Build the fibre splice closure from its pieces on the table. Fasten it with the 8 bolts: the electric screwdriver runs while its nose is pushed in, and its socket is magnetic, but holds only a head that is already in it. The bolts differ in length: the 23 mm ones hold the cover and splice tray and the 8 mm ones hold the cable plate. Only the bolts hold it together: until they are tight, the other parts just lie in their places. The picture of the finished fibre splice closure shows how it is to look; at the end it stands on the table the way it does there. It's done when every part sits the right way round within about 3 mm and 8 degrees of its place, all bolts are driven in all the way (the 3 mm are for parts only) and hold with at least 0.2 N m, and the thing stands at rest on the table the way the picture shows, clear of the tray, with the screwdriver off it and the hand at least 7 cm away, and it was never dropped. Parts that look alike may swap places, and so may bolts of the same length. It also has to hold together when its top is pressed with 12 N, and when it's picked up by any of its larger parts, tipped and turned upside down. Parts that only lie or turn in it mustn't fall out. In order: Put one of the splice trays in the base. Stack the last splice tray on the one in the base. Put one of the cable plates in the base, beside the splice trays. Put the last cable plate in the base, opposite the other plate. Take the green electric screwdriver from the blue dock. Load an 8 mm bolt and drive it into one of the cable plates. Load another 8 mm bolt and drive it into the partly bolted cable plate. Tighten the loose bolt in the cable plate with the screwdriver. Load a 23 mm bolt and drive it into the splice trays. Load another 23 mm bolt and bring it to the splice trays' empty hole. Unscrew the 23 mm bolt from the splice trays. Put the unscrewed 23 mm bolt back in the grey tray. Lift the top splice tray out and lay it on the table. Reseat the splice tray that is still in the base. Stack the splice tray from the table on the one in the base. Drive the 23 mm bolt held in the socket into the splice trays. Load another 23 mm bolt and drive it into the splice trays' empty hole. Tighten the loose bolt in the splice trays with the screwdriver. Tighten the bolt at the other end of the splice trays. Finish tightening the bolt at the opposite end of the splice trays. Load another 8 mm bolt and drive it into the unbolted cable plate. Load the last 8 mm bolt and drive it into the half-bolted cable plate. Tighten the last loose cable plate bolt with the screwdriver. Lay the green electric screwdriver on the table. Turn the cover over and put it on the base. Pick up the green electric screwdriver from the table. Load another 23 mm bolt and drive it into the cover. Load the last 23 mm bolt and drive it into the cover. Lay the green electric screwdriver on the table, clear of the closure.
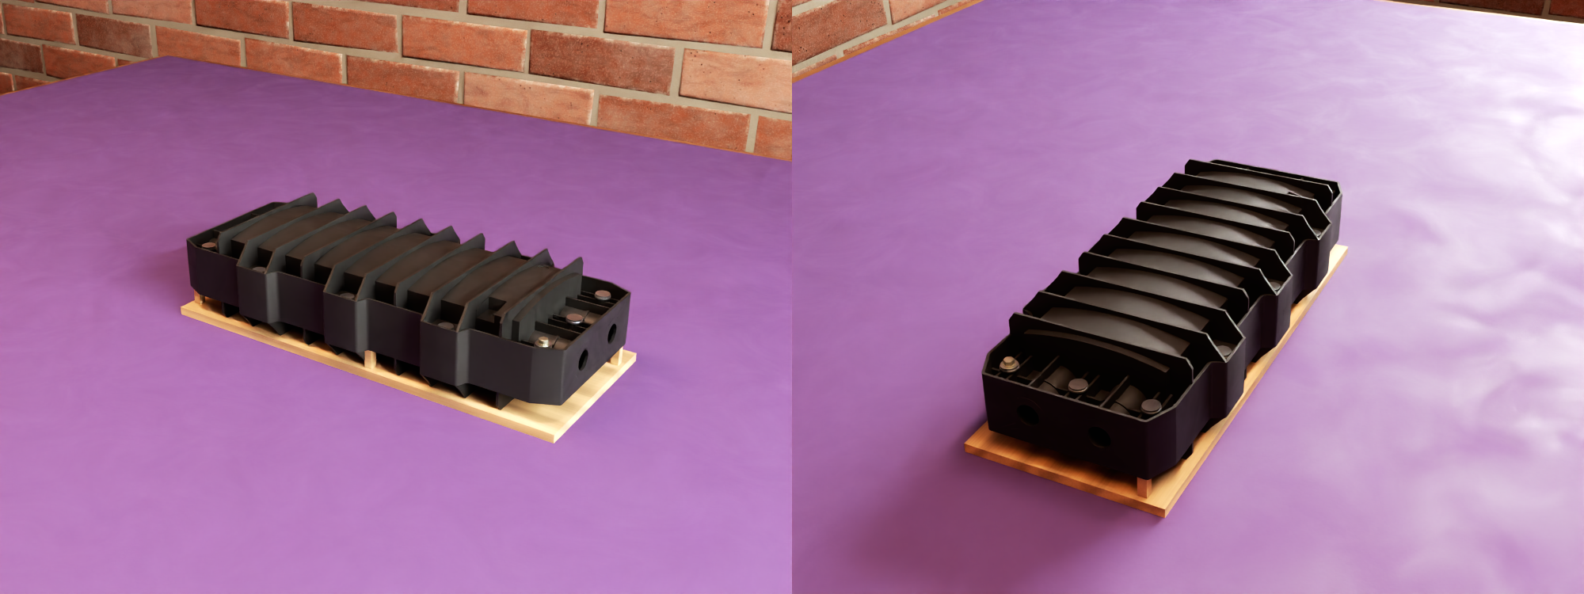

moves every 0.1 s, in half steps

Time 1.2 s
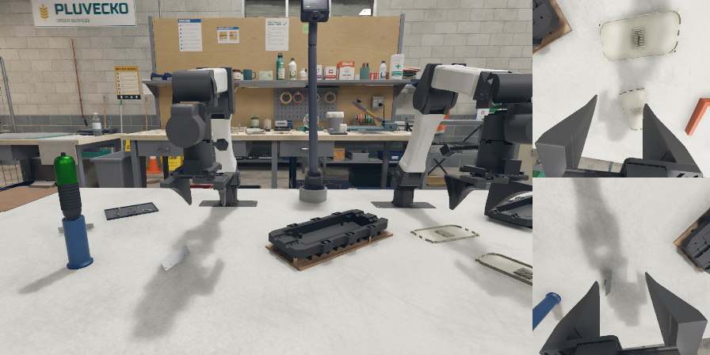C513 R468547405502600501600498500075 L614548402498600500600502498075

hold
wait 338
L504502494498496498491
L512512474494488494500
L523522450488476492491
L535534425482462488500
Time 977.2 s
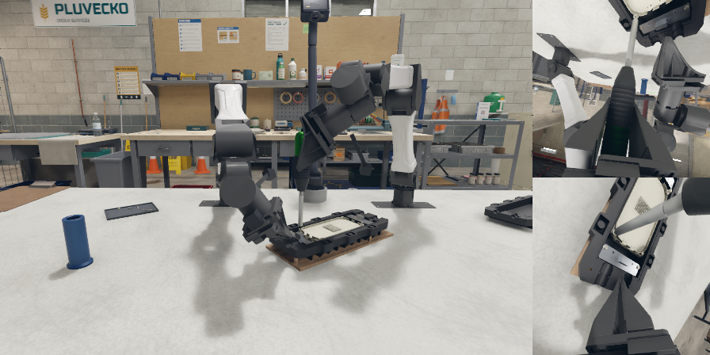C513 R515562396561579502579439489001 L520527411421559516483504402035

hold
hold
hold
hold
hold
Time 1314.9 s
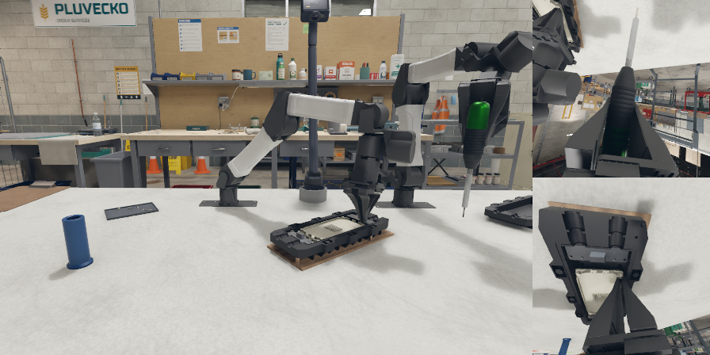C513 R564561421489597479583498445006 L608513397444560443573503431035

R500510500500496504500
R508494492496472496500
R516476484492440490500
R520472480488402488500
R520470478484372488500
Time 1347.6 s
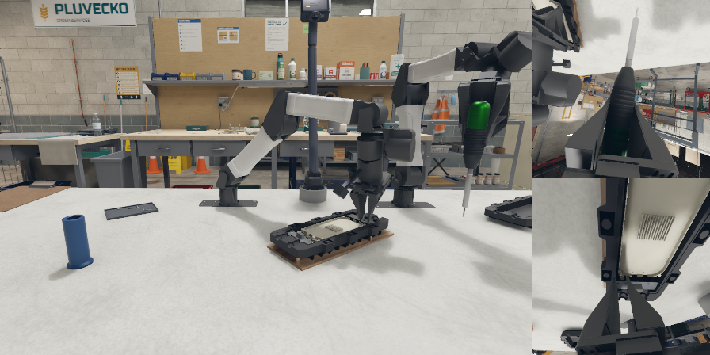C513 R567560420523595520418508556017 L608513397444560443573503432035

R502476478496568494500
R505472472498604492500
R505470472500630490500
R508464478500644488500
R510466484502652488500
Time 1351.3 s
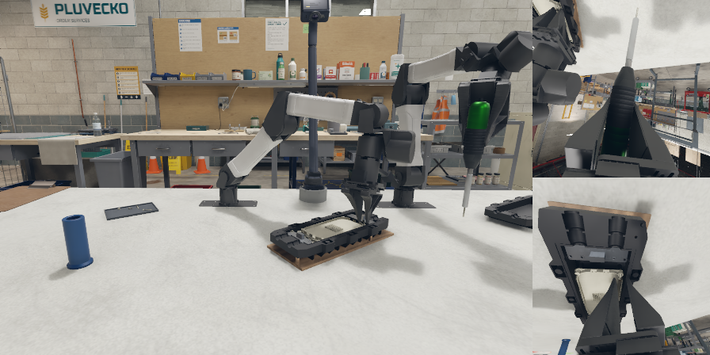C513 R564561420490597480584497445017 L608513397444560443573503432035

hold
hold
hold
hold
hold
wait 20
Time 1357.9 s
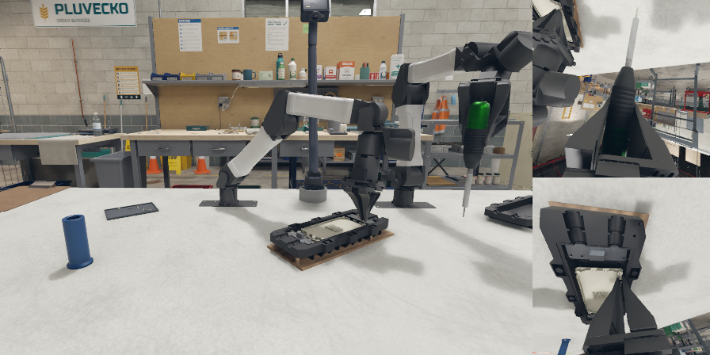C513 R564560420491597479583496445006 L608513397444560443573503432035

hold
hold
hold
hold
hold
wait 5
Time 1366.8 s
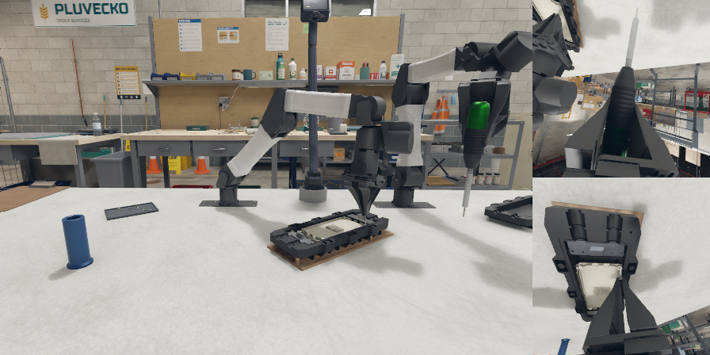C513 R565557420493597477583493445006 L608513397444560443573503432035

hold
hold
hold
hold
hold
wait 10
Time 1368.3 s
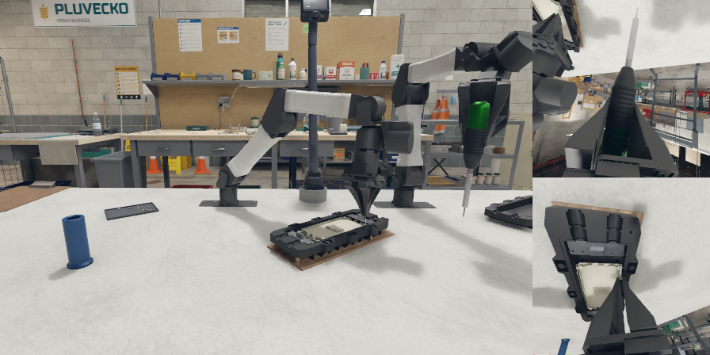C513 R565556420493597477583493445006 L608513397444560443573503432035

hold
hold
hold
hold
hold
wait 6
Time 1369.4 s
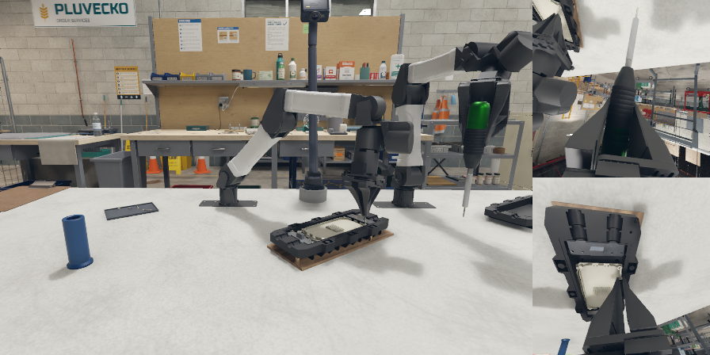C513 R565556420493597477583493445006 L608513397444560443573503432035

hold
hold
hold
hold
hold
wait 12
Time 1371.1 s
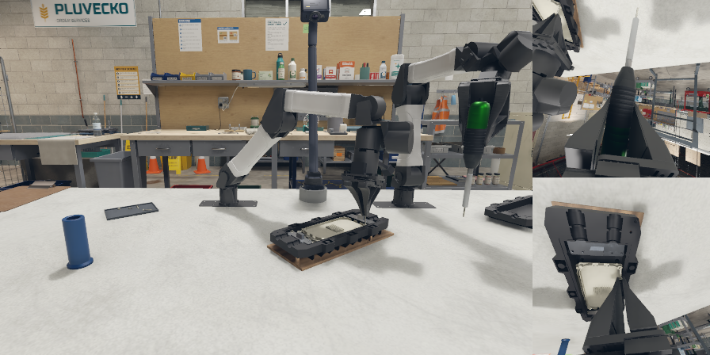C513 R565556420493597477583493445006 L608513397444560443573503432035

hold
hold
hold
hold
hold
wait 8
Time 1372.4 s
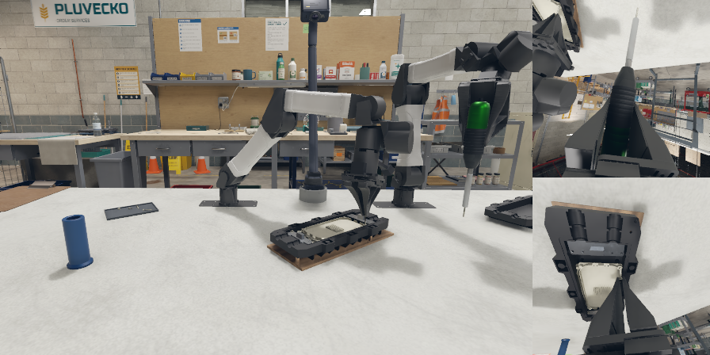C513 R565556420493597477583493445006 L608513397444560443573503432035

hold
hold
hold
hold
hold
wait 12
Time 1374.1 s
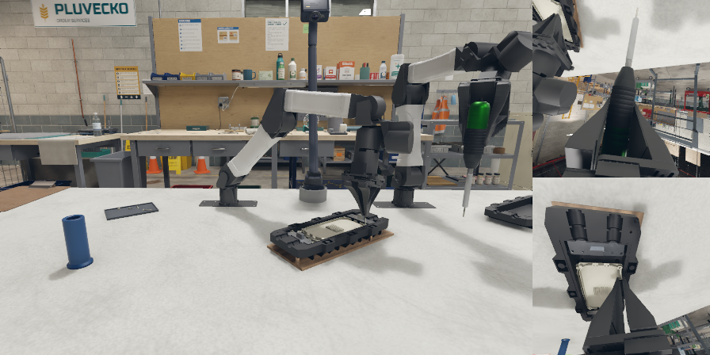C513 R565556420493597477583493445006 L608513397444560443573503432035

hold
hold
hold
hold
hold
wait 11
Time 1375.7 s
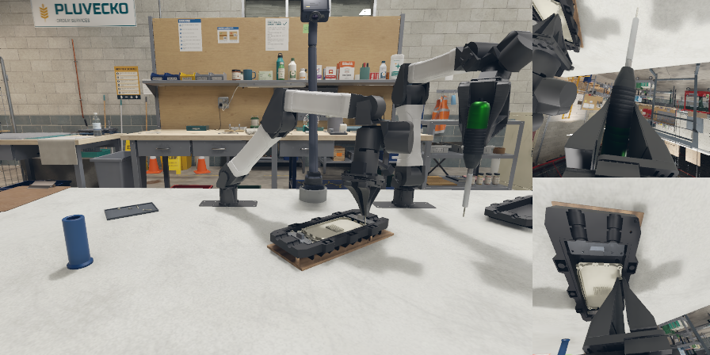C513 R565556420493597477583493445006 L608513397444560443573503432035

hold
hold
hold
hold
hold
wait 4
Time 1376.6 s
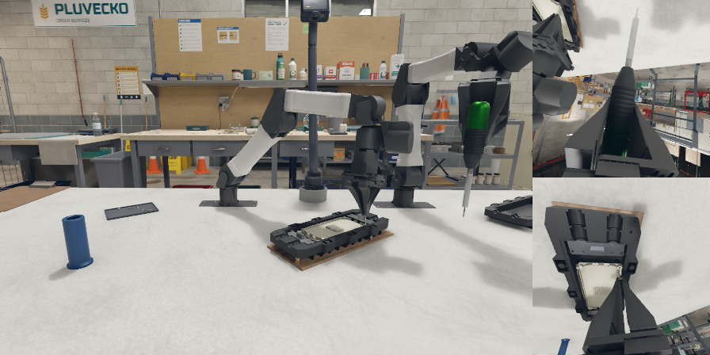C513 R565557420493597477583493445006 L608513397444560443573503432035

hold
hold
hold
R502482498498502496500
R500506500502502500500
R500524500504502504500
R500528500504502506500
R500530500
R500528500
R500522500504502504500
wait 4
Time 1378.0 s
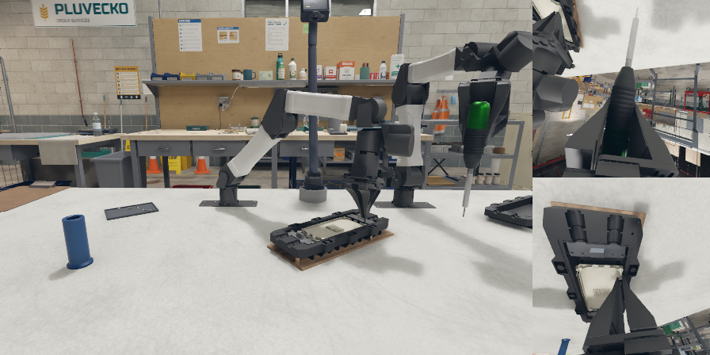C513 R564558420492597478583494445006 L608513397444560443573503432035

hold
hold
hold
hold
hold
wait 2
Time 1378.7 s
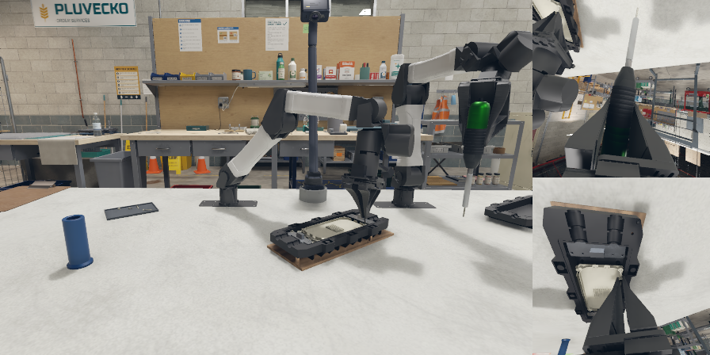C513 R564558420492597478583494445006 L608513397444560443573503432035

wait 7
R498514500502502504500
R484504500500496508500
R472494499500492514500
R472492505502490512500
R478494510504490510500
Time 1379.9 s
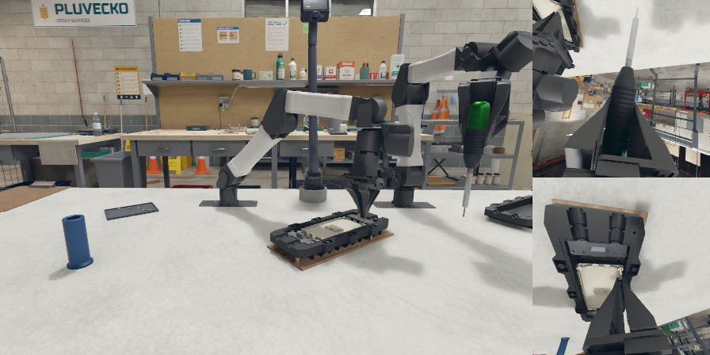C513 R564558420491597478584496446006 L608513397444560443573503432035

hold
R484494508
R484494508
hold
hold
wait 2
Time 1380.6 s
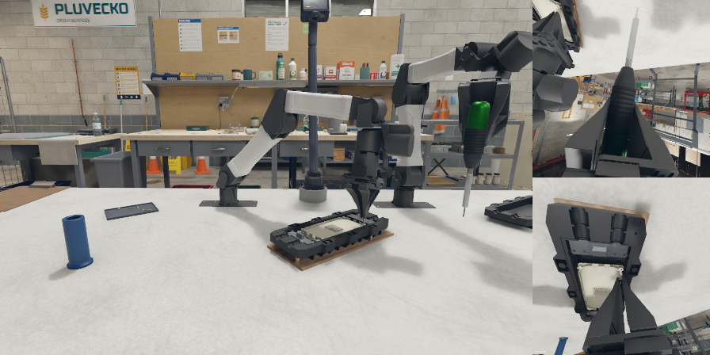C513 R564558420491597478585496447006 L608513397444560443573503432035

hold
hold
hold
hold
hold
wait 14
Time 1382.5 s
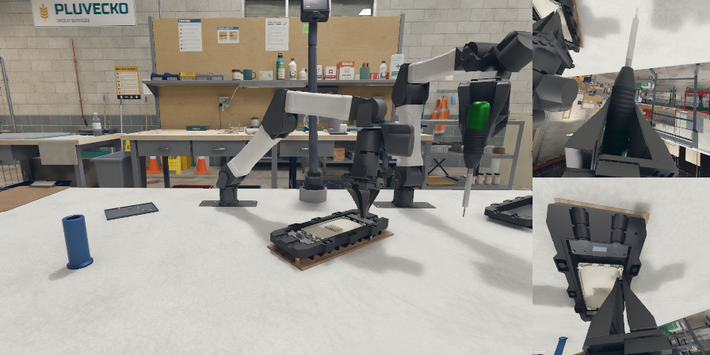C513 R564558420491597478585496448006 L608513397444560443573503432035

hold
hold
hold
hold
hold
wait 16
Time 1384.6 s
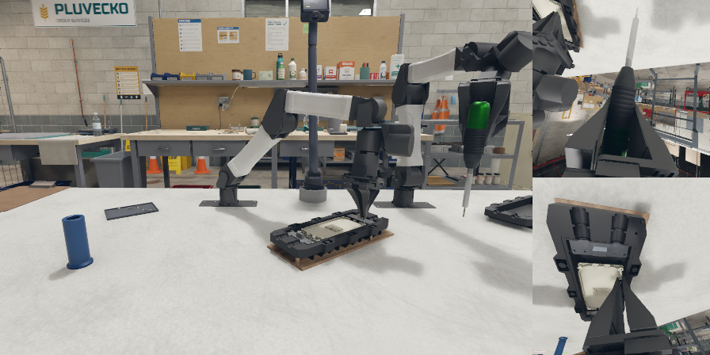C513 R563558420491597478585496448006 L608513397444560443573503432035

hold
hold
hold
hold
hold
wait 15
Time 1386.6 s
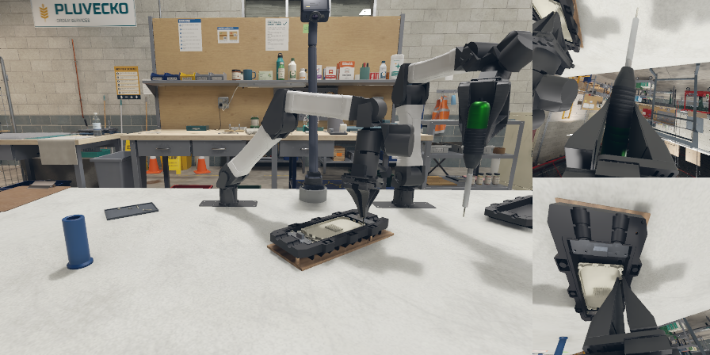C513 R563558420491597478585496448006 L608513397444560443573503432035

hold
hold
hold
hold
hold
hold
R476494504500496510500
R472494501498494514500
R480494500498494510500
R490494500498494504500
R492494498
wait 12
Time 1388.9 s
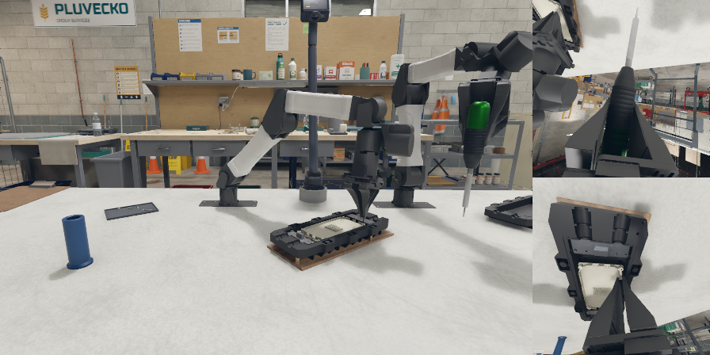C513 R563558420491597478586496449006 L608513397444560443573503432035

R490494500500496504500
hold
hold
hold
hold
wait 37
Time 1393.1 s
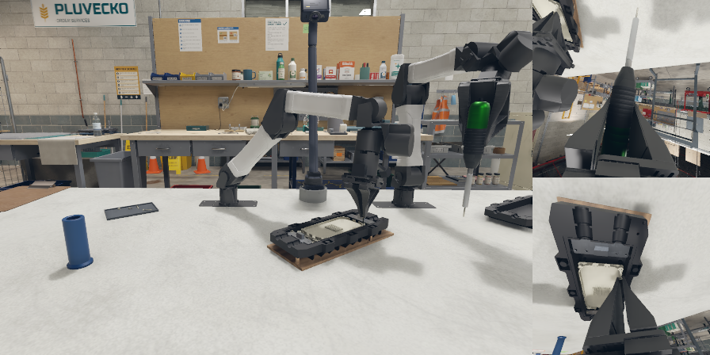C513 R563558420491597478586496449006 L608513397444560443573503432035

hold
hold
hold
hold
hold
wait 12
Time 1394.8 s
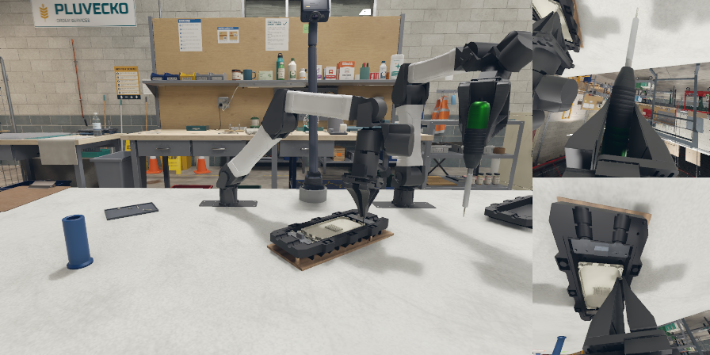C513 R563558420491597478586496449006 L608513397444560443573503432035

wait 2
R488494500
R484494500500496508500
R480494500500496510500
R478494500
R478494500498494510500
hold
R476496500498494512500
R474496498
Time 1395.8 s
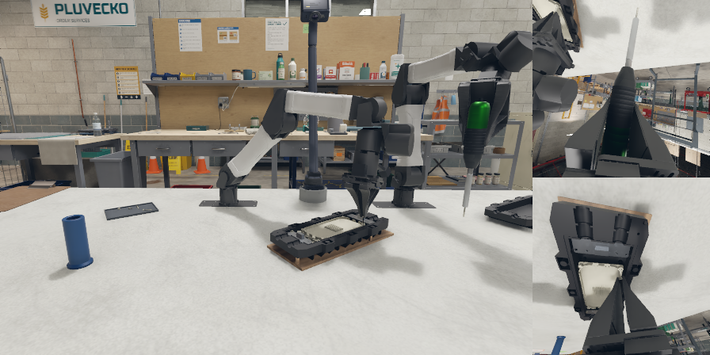C513 R563558420491597478586497449006 L608513397444560443573503432035

R474496498498494512500
hold
R474496498
hold
hold
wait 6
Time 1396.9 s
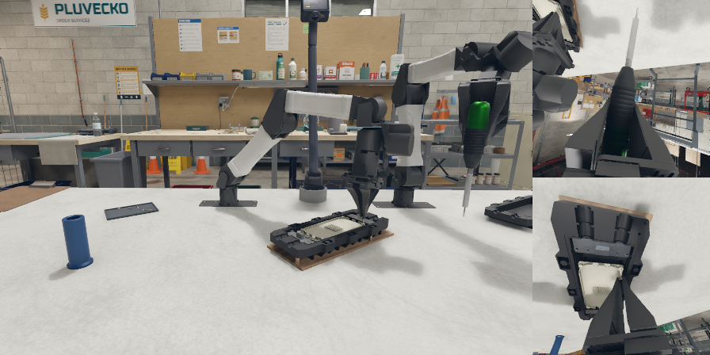C513 R563558420491597478587497450006 L608513397444560443573503432035

hold
hold
hold
hold
hold
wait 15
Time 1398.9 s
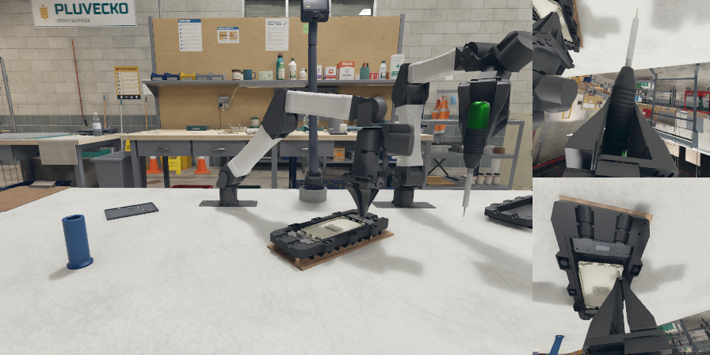C513 R563558420491597478587497451006 L608513397444560443573503432035

hold
hold
hold
hold
hold
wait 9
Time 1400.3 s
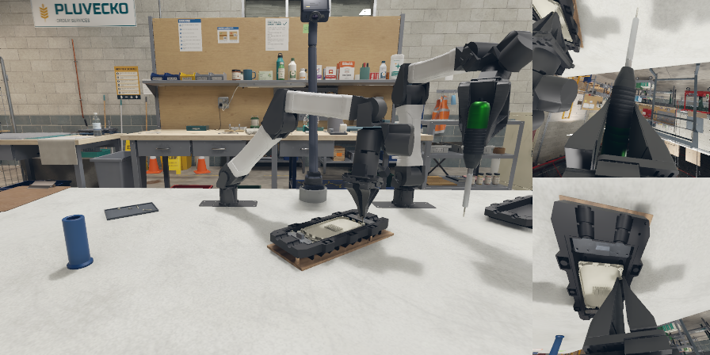C513 R563558420491597478587497451006 L608513397444560443573503432035

hold
hold
hold
hold
hold
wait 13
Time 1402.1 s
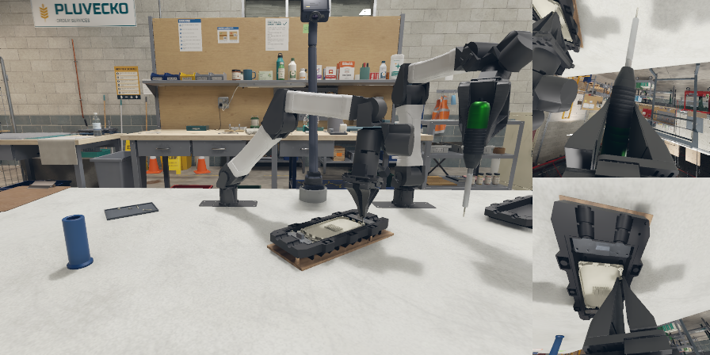C513 R563558420491597478587497451006 L608513397444560443573503432035

hold
hold
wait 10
R482496500498500508500
R496494502500504500500
R506492504502508496500
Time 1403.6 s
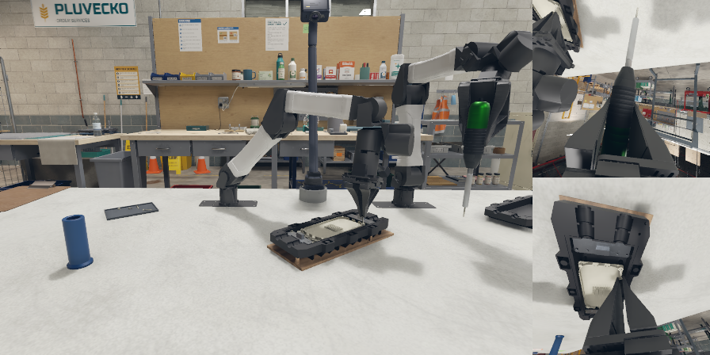C513 R563558420491597478587497451006 L608513397444560443573503432035

R506494504502508494500
hold
R504494504502508496500
hold
hold
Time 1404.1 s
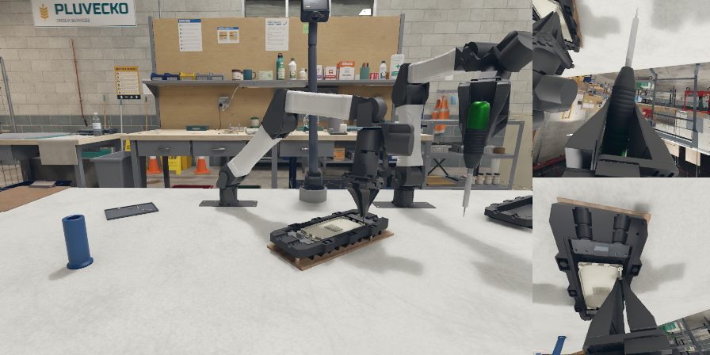C513 R564558420491597478586496448006 L608513397444560443573503432035

R502494504502506496500
hold
hold
hold
hold
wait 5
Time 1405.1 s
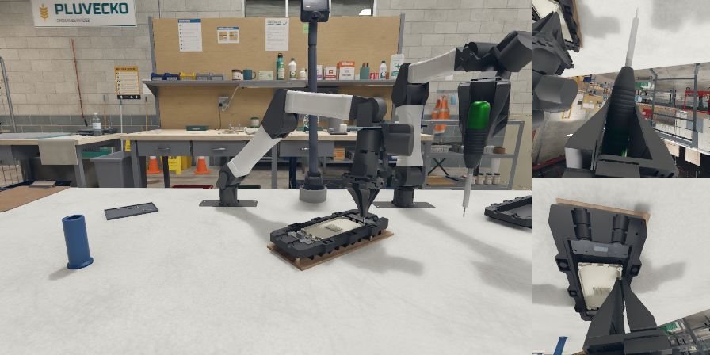C513 R564558420492597478585495448006 L608513397444560443573503432035

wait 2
R502484502500502496500
R504464500496502492500
R504454498494502490500
R504452498492502490500
R504450498492502488500
R504448498
R504452498
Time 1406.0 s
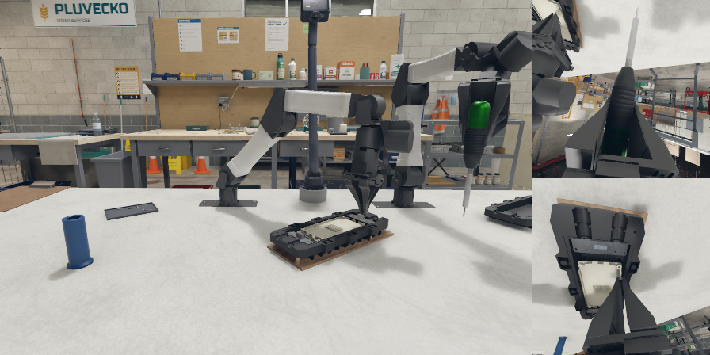C513 R564556420493597477585494448006 L608513397444560443573503432035

hold
hold
hold
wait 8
R502468500496502492500
hold
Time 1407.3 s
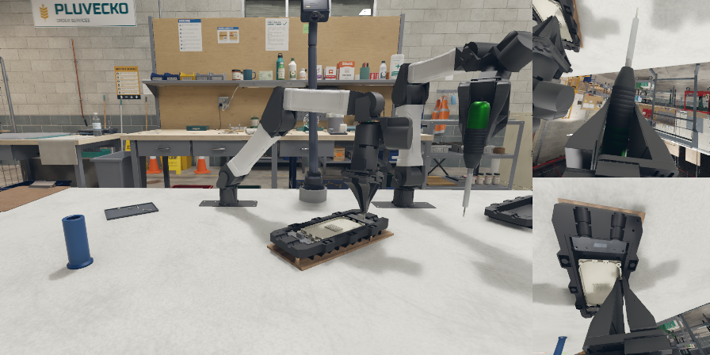C513 R564554420494597476585493448006 L608513397444560443573503432035

hold
hold
hold
hold
hold
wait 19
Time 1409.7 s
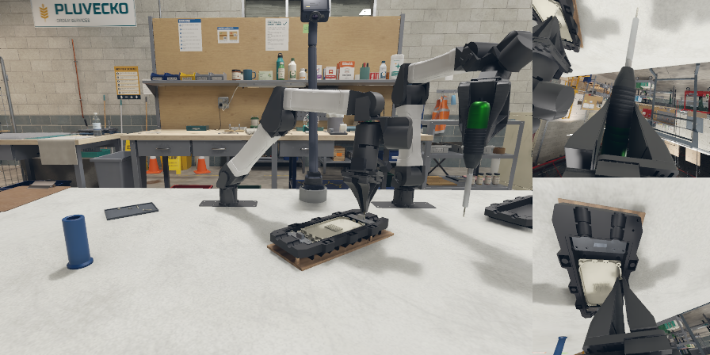C513 R564554420494597476585493448006 L608513397444560443573503432035

hold
hold
hold
hold
hold
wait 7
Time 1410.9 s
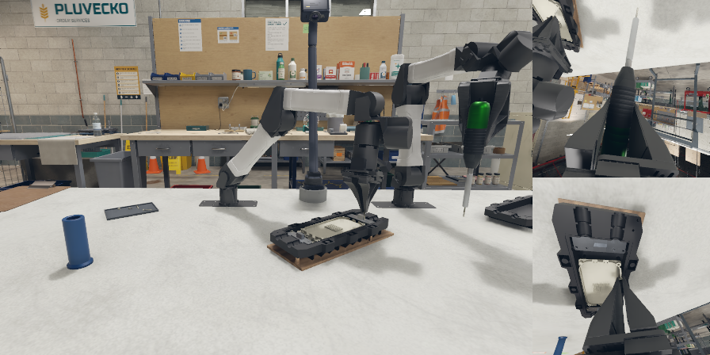C513 R564554420494597476585493448006 L608513397444560443573503432035

hold
hold
hold
hold
hold
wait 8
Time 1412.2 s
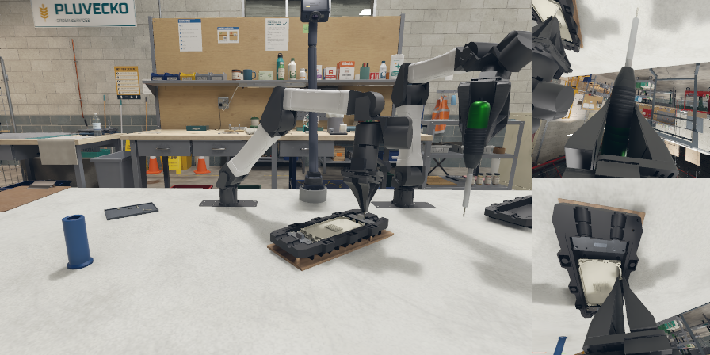C513 R564554420494597476585492448006 L608513397444560443573503432035

hold
hold
hold
hold
hold
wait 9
